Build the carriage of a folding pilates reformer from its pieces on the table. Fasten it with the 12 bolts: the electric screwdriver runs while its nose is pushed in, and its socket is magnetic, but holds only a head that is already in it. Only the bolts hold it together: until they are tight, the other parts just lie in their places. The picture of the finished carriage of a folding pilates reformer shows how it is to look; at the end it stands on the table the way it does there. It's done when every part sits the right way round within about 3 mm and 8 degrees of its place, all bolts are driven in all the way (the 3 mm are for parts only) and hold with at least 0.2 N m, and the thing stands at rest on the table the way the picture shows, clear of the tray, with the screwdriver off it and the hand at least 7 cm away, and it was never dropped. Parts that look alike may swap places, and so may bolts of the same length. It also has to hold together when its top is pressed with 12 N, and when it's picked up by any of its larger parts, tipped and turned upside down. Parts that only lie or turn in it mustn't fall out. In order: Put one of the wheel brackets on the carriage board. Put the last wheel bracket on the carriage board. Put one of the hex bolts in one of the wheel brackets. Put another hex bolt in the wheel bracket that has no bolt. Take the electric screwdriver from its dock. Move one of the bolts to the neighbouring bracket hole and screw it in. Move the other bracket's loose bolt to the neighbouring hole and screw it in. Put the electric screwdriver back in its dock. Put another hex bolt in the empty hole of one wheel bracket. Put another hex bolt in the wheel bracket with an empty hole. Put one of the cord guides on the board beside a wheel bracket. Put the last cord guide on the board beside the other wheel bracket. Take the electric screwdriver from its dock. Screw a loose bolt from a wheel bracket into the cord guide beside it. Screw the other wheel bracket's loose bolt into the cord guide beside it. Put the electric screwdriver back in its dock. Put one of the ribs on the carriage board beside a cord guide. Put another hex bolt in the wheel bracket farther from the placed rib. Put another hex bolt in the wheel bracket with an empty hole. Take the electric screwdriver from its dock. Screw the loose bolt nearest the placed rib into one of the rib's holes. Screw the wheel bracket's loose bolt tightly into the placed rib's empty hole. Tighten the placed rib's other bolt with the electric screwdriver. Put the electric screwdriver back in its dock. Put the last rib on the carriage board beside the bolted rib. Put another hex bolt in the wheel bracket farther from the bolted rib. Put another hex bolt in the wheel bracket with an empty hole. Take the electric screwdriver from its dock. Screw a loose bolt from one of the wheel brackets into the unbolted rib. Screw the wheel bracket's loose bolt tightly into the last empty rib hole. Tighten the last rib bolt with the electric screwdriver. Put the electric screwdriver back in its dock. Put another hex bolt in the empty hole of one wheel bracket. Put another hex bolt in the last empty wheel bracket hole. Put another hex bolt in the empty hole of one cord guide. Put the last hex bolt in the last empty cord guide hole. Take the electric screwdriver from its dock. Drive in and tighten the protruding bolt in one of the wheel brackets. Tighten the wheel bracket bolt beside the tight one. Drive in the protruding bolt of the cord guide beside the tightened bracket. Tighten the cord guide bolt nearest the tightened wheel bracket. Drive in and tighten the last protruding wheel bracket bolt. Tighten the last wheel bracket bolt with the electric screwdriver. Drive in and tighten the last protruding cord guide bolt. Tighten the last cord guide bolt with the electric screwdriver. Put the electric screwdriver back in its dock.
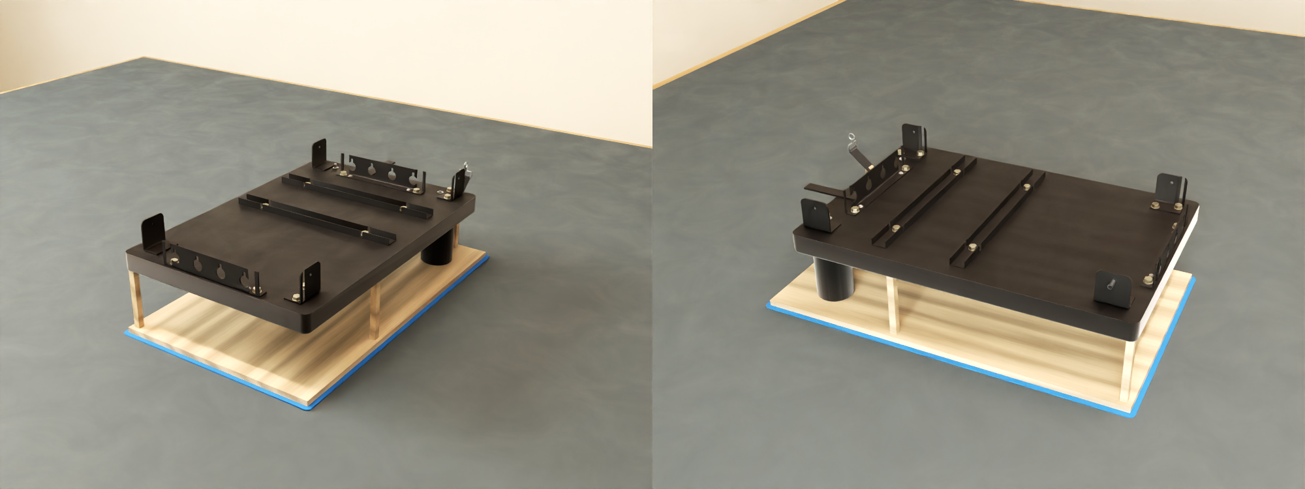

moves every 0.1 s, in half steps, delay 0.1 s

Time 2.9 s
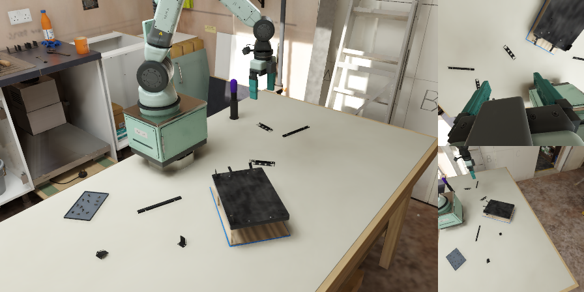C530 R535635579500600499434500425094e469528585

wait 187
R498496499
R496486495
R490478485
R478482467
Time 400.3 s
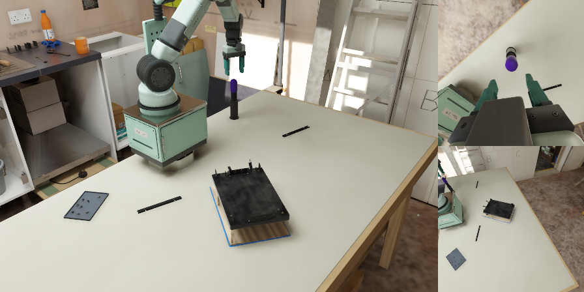C530 R512652685500600499592500539062e490547623

R500524509
R501512503
hold
R500500500
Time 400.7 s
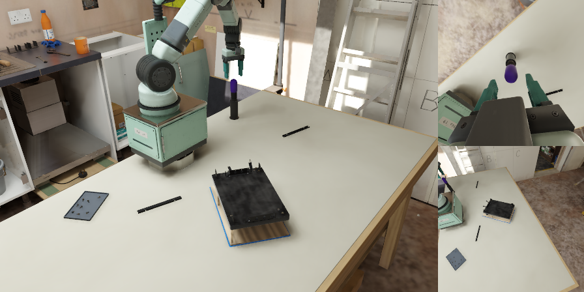C530 R512656687500600500592500539062e492549624

hold
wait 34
R500508500
R501518498
R499530497
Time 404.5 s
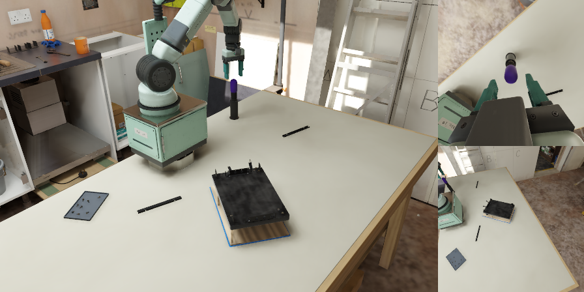C530 R512658687500600500592500539062e492550625

R501536498
R501542498
R501546498
R500548500
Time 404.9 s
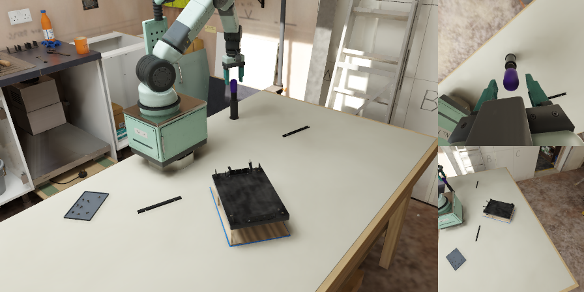C530 R512667686500600500592500539062e495554628

R500546500
R500538500
R500532500500500500460
R500518500500500500460
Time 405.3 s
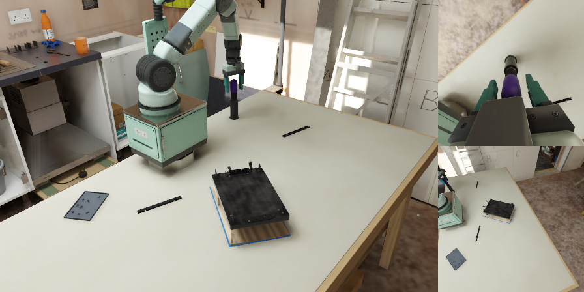C530 R512675686500600500592500539062e497558631

R500506500500500500460
R500500500500500500460
R500500500500500500460
R500500500500500500490
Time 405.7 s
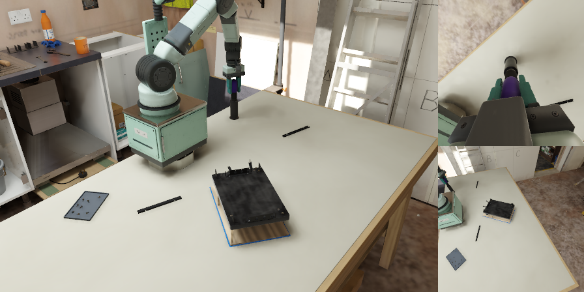C530 R512676686500600500592500539034e497559631

R500500500500500500490
R500500500500500500490
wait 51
R500490500
R500468500
R499438502
R499412502
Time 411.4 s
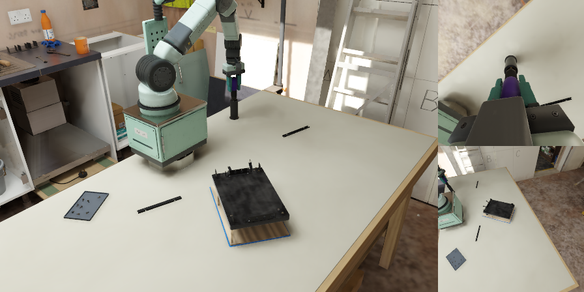C530 R512667686500600500592500539034e495555629

R500398500
R502396497
R507412483
R518432460
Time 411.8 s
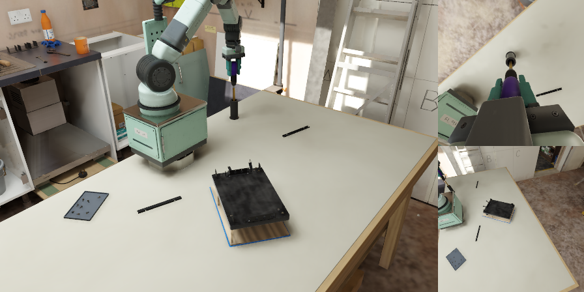C530 R513649685500600500592500539034e490546621

R530456434
R540470414
R543480405500504500500
R542484397500514500500
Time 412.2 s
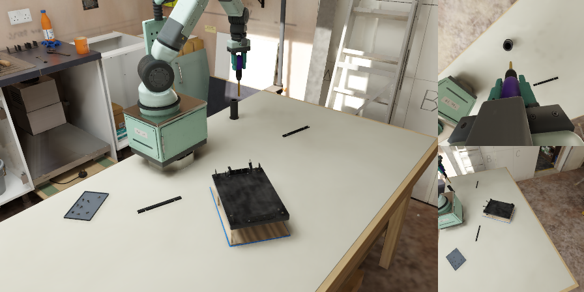C530 R522642666500600500593500537034e487539608

R539488396500526500500
R537492395500538500500
R532494396500548500500
R528494394500556500500
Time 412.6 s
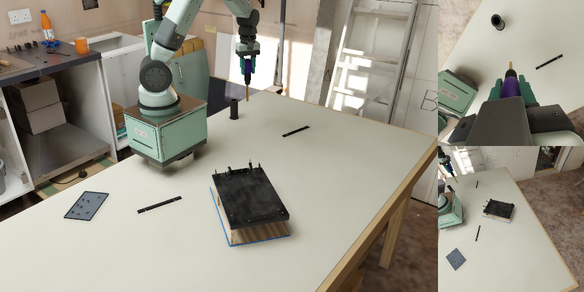C530 R528641647500600500599500514034e483535598

R524494397499558502500
R522494393499564502500
R517496393498568499500
R513496392498572499500
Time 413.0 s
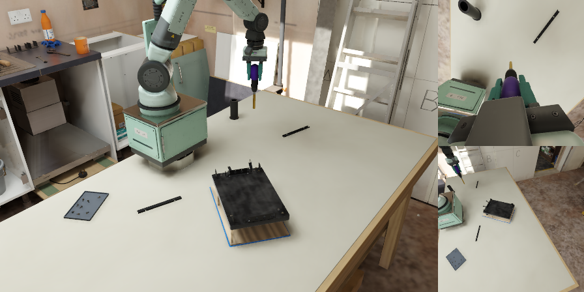C530 R533640622500600500593500463034e477531591

R512496394499572502500
R510494390499576502500
R505494390500576500500
R501494390498576499500
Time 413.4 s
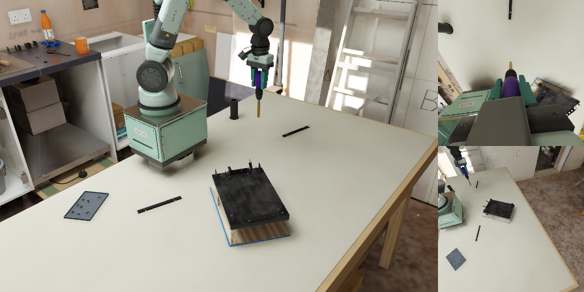C530 R535639599500600501560501420034e473530586

R497496392499574502500
R493494390499576502500
R490496393499572502500
R485498393498568499500
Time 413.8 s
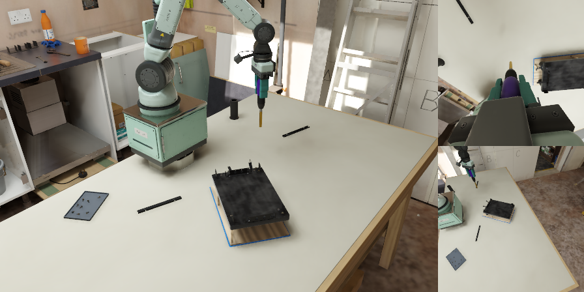C530 R534638576499600501510501400034e471529581

R483500392498566499500
R480500390500564500500
R478504393499558502500
R479510400499550502500
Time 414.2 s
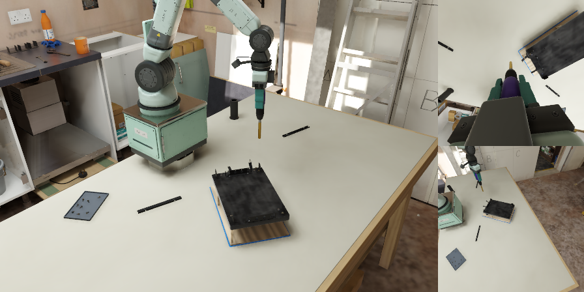C530 R530639556499600501471500404034e470529576

R481518413499542502500
R482526430500532500500
R487530454498522499500
R493532473498516499500
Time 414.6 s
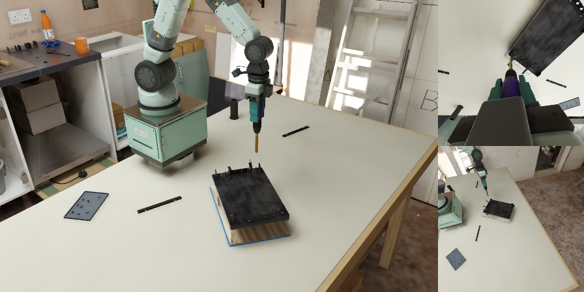C530 R527644541499600501448500415034e474532570

R497526489
R499512497500504500500
R500502500
hold
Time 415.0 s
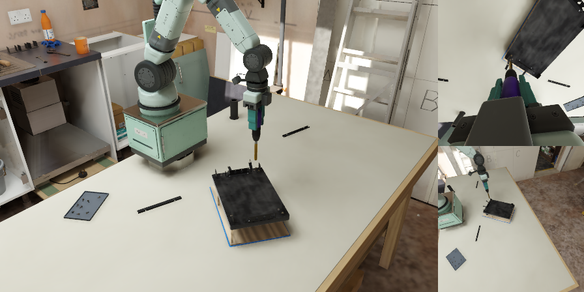C530 R526648539499600500444500417034e476533569

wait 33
R506506497504500505500
R514516492507500511500
R518526489510500515500
R520530489510500515500
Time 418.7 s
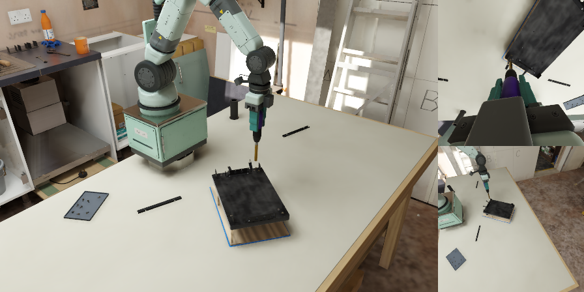C530 R528650538494600504444500417034e482537565

R514528492508500509500
R506522497502500504500
R500512500
hold
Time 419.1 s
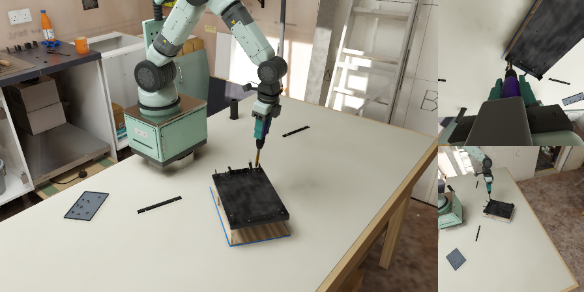C530 R531656537488599508444500417034e487541562

hold
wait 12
R500500500
R499502502
hold
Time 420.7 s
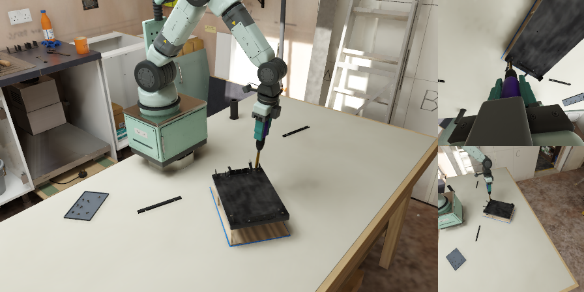C530 R530656537488599508444500417034e487541562

R500500500
R500500500
hold
hold
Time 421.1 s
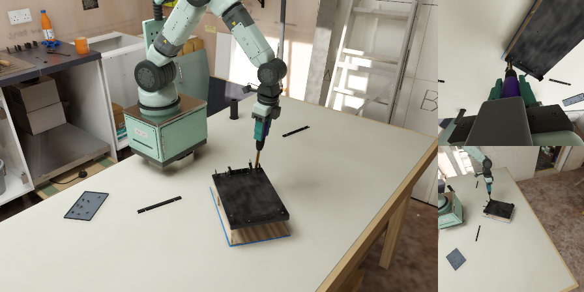C530 R530657537488599508444500417034e487541562

hold
hold
hold
hold
R500500500
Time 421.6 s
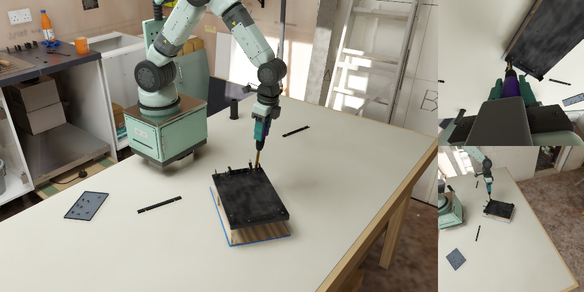C530 R530657537488599508444500417034e487541562

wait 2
R500500500500494500500
R500500500503480499500
R498500499504466498500
R498500499505460496500
R500500500505460496500
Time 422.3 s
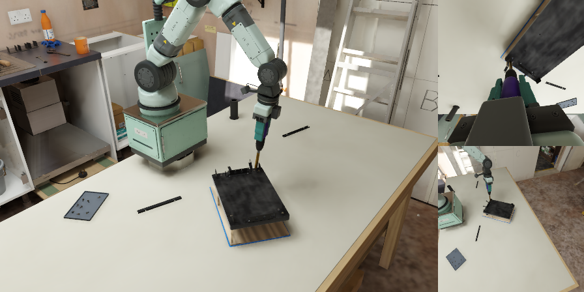C530 R530657537488599507459502409034e486541561

R500498500505460496500
R500498500504460498500
R500498500504460498500
R501498498505462496500
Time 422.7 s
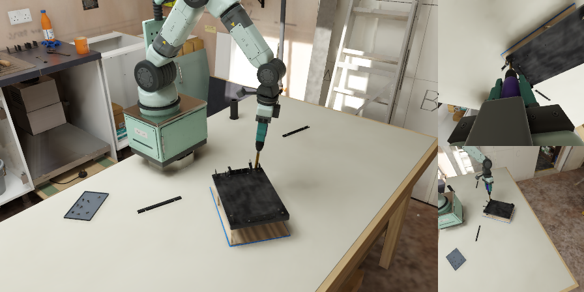C530 R530657537488599507491506401034e485541559

R500498500506462497500
R500498500505460499500
R500498500504458498500
R500500500504464498500
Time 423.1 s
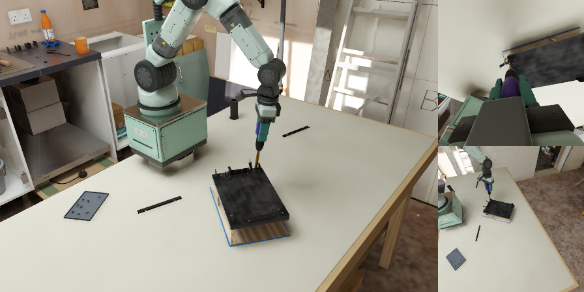C530 R530657537488599507516509402034e484541556

R500500500504480498500
hold
R500500500500500500500
hold
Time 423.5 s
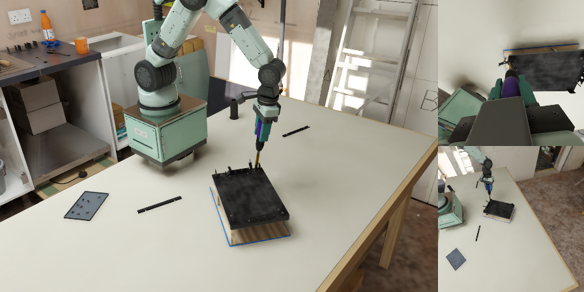C530 R530657537488599508529511405034e484541555

hold
hold
Re495500493
hold
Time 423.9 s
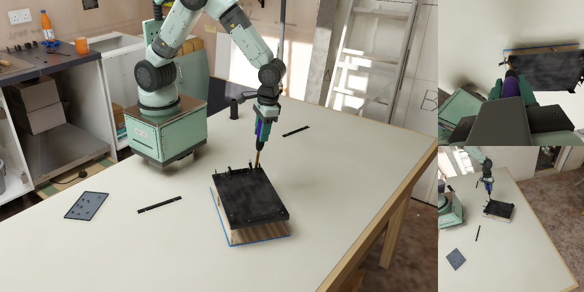C530 R530657537488599507529511405034e483541555

hold
hold
R500498500
R497490501499500497500
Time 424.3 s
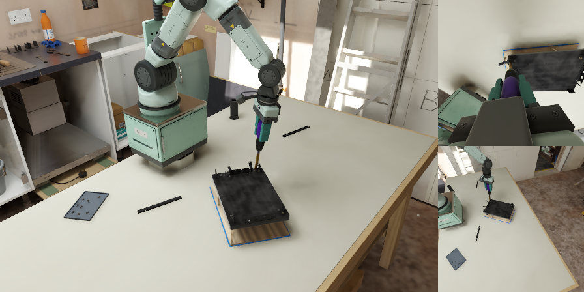C530 R530657537488599507529510405034e483542555

R494478503496500495500
R488470500495500493500
R481468496495500493500
R476470486495500493500
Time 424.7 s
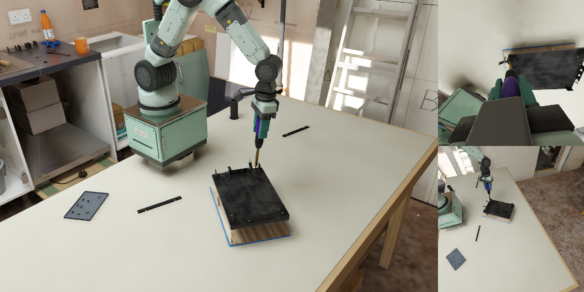C530 R528653537492600505529507405034e478537558

R471476481495500493500
R470482480495500493500
R474488485495500493500
R484492491496500495500
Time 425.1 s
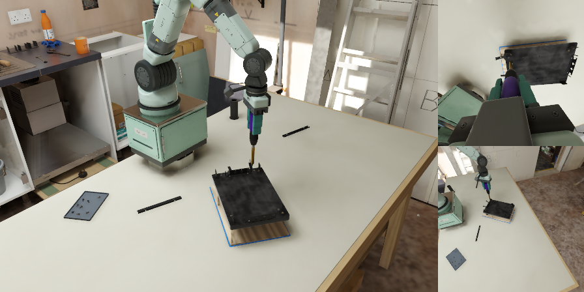C530 R523649534498600501529502404034e471533560

hold
hold
hold
hold
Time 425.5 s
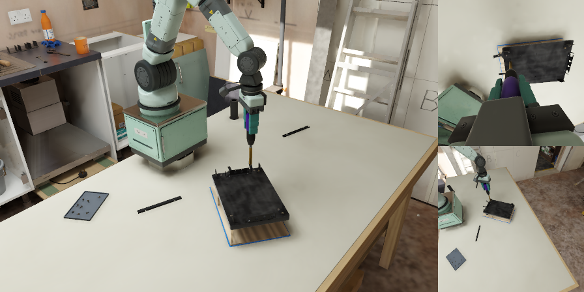C530 R521648533499600500529500404034e470533561

hold
hold
hold
hold
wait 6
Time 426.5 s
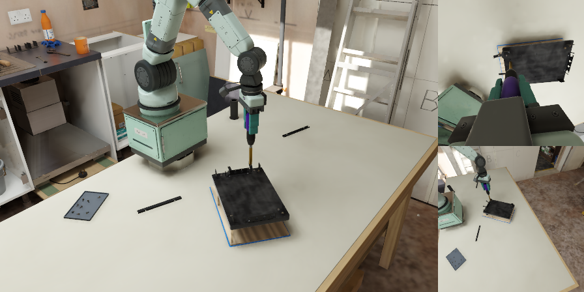C530 R521648533499600500529500404034e470533561

hold
hold
hold
hold
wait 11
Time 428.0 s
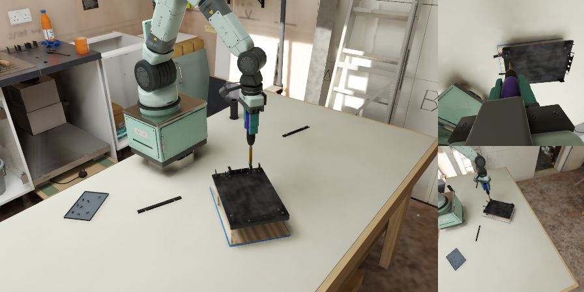C530 R521648533499600500529500404034e470533561

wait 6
R500502500
R500510500
R500518500
R500524500
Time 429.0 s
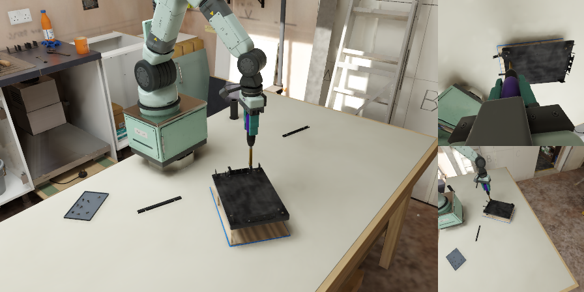C530 R521650533499600500529500404034e471533560

R500524500
R499520502
R498512503
R499508502
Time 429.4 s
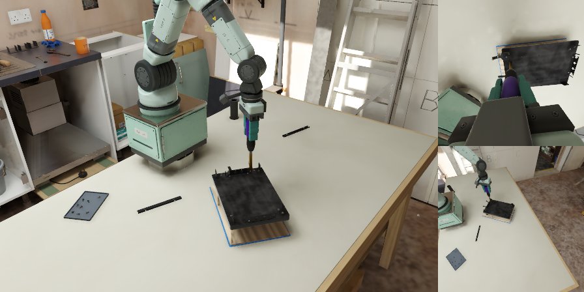C530 R521655533499600500529500404034e473535558

hold
R500502500
hold
R500502500
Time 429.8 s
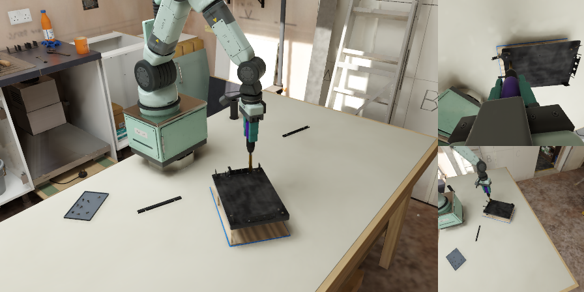C530 R521656534499600500529500404034e474535558

hold
R500500500
hold
hold
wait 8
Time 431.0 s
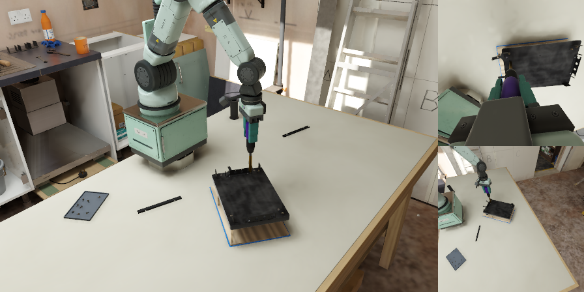C530 R521656533499600500529500404034e474536558

hold
R500500500
R500502500
R500502500
R500502500
hold
R500502500
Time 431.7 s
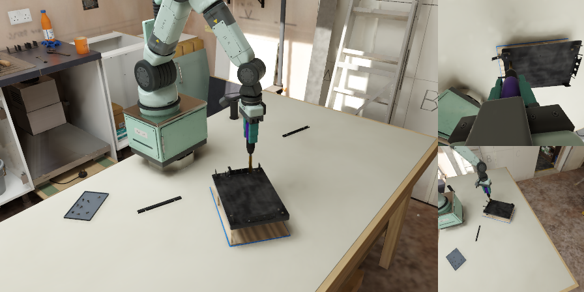C530 R521657533499600500529500404034e475536557

hold
hold
hold
hold
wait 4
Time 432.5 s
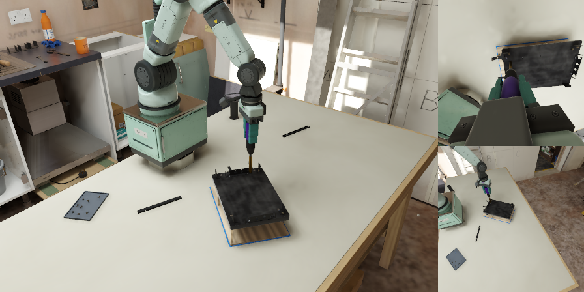C530 R521657533499600500529500404034e475536557

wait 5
R500504500
R500506500
R500508500
R500508500
R500508500
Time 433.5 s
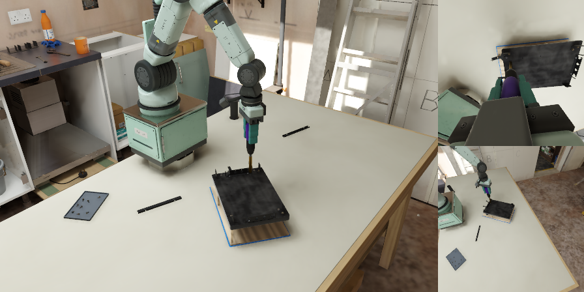C530 R521657533499600500529500404034e475536557

hold
hold
hold
hold
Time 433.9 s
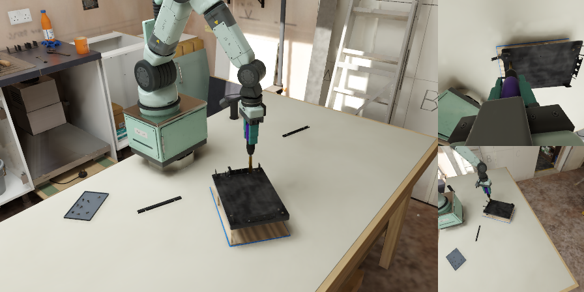C530 R521658533499600500529500404034e475536557

R500506500
hold
hold
R500506500
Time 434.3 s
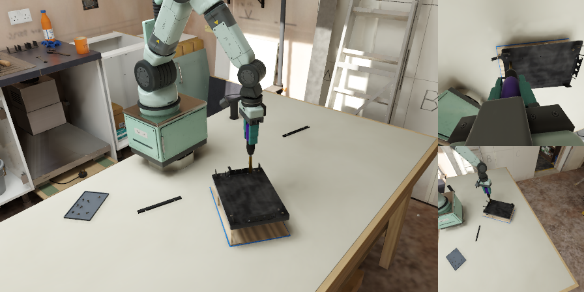C530 R521658533499600500530500404034e475536557

hold
hold
hold
hold
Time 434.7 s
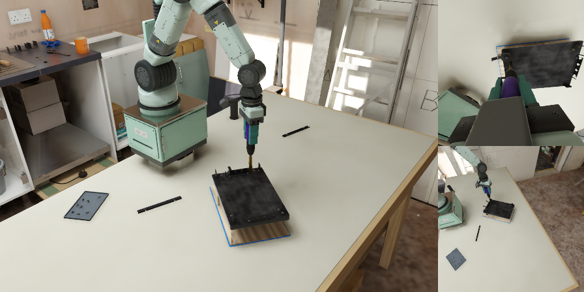C530 R521658533499600500530500404034e475536557

hold
hold
hold
hold
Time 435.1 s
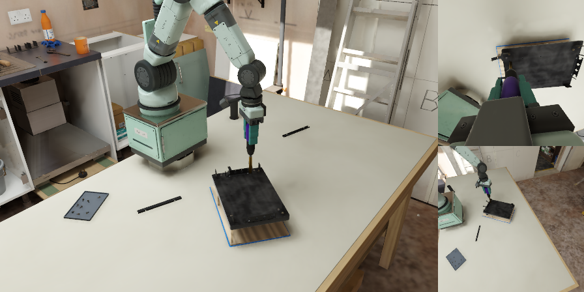C530 R521658533499600500530500404034e475536557

hold
R500500500
R500498500
hold
